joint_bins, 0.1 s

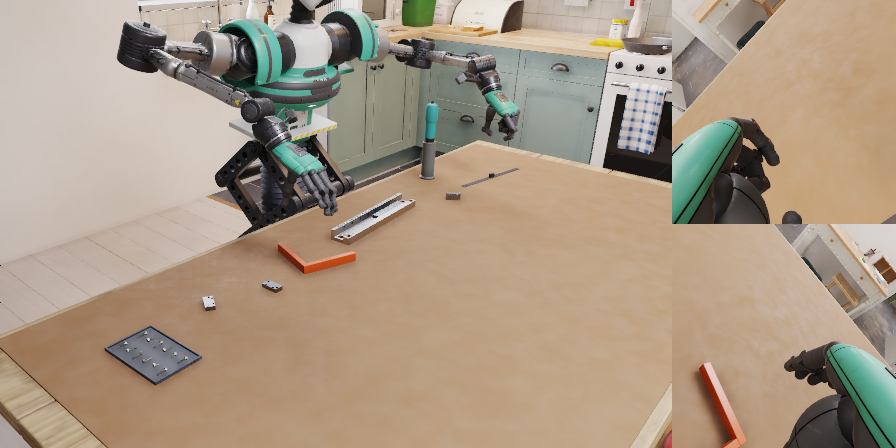R joints 30 104 -37 115 87 -31 8, 471 -411 149, 7 -5 -100, 97 25 6, 96, tips 15 -12 123, 21 106 124, 4 106 125, -13 107 122, -28 104 102. L joints 39 76 -32 111 69 -58 16, 518 333 142, 0 0 -100, -97 25 0, 29, tips 16 -17 107, 16 -77 108, 7 -44 74, -10 -40 66, -21 -39 60. Torso joints 226. Base. Camera 1334 -1307 658, -60 69 -41, 75 66 1

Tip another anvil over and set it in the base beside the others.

128 128 128 128 132 125 130 255 128 128 128 128 128 128 128 128 128 128 128 128 128 128 128 128 128 128 128 128 128 128 76 128 128 128 128 128 128 128 128 128 128 128 128 128 128 128 128 128 128 128
